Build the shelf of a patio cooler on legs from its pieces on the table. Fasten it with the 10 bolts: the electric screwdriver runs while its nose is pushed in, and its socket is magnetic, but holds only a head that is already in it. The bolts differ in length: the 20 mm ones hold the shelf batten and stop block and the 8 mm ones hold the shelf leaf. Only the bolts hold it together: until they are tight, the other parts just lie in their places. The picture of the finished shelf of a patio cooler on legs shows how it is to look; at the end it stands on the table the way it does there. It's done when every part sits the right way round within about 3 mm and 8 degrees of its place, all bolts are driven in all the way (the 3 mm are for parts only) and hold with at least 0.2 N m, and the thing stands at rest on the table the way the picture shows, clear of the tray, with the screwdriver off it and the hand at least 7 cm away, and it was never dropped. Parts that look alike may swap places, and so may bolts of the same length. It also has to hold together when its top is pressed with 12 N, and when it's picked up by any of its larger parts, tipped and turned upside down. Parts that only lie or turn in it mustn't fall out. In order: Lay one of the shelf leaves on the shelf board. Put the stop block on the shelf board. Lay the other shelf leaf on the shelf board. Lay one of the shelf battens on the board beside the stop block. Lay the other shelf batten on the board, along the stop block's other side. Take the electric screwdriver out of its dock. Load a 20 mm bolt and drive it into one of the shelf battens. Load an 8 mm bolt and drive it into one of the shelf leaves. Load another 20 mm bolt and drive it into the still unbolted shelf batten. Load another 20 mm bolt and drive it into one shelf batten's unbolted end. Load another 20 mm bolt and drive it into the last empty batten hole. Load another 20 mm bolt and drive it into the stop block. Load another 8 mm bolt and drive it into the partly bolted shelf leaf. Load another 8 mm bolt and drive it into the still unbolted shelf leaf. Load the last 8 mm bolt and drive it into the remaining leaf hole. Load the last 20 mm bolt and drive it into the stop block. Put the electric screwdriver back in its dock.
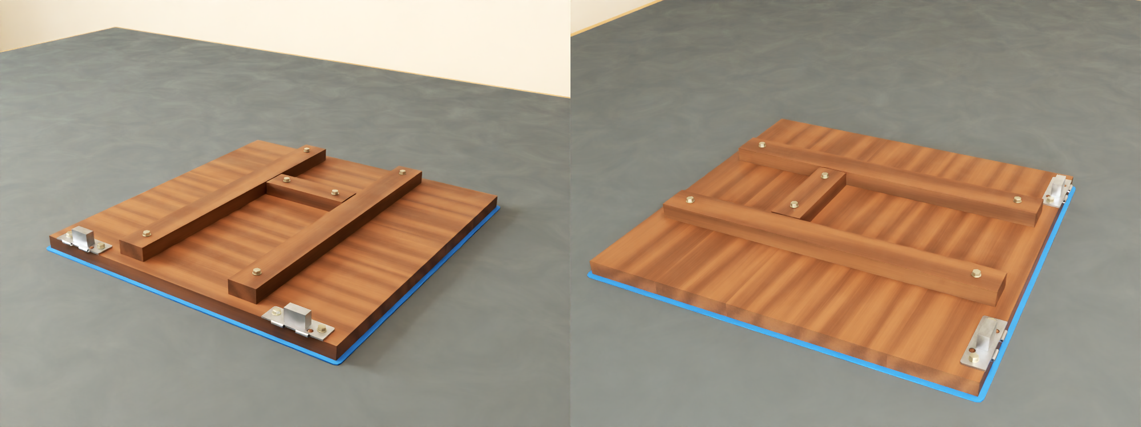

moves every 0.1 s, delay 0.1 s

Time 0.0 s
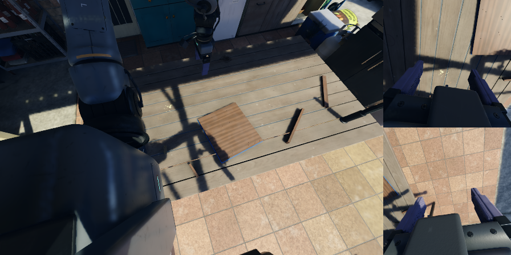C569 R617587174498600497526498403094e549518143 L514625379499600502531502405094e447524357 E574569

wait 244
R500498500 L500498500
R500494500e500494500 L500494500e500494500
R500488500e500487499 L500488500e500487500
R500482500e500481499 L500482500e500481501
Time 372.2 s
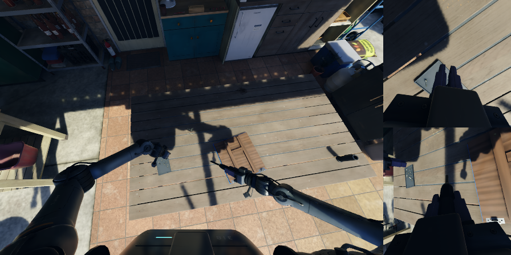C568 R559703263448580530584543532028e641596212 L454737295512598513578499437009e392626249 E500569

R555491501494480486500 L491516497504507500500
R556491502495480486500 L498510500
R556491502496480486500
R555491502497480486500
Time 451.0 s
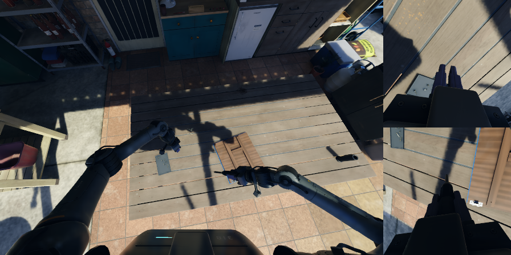C568 R560695255467594503574523563029e640600211 L474728300514597482558477421010e417626266 E500569

R549485498500473480500 L483504494503533499500
R547486500502474481500 L483504494503533499500
R545490500504475482500 L483504494504532499500
R538497501504479485500 L484504494503532498500
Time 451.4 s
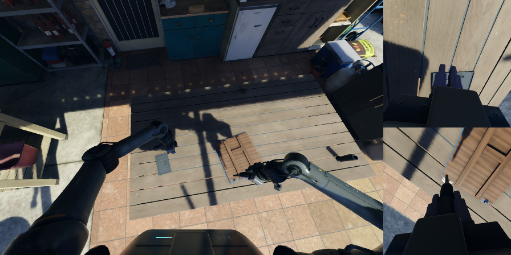C568 R578691254493600498551506586029e641596215 L468730297508598482518481403010e416623269 E500569

R522508501502488491500 L483504494503532497500
R509513501501496497500 L483503494503532497500
R502508500501499499500 L482503493502532497500
L486503495502533497500
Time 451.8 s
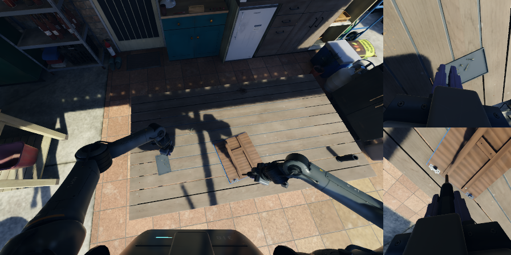C568 R587694254504600501538498593029e642594216 L461731293503599484469485406010e411620269 E500569

R500499501 L485503495501533497500
L485502495501532496500
L485502494500532496500
L485504494500532496500e494490505
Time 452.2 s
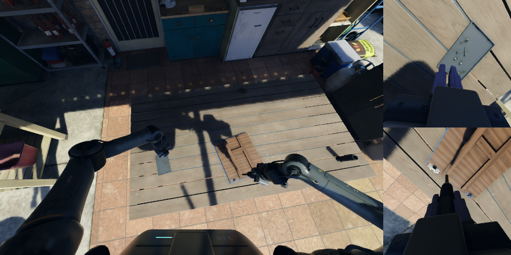C568 R587694254504600502537497593029e641595215 L453733289500599484423490437010e407616270 E500569

L485504494500533496500
L484503494499533496503
L484503495498532496503
L484503495498532497503
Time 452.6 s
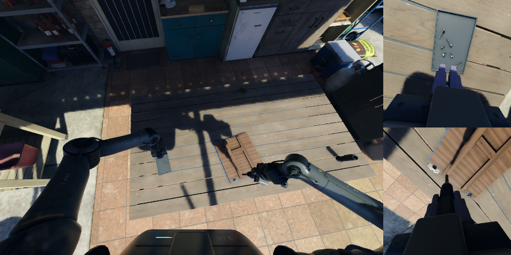C568 R587694254504600502537497593029e641595215 L445734286498599483402495483010e405612272 E500569

L484504495498532497503
L484505494497532497503
L485506495497530498496
L488509496498524499500
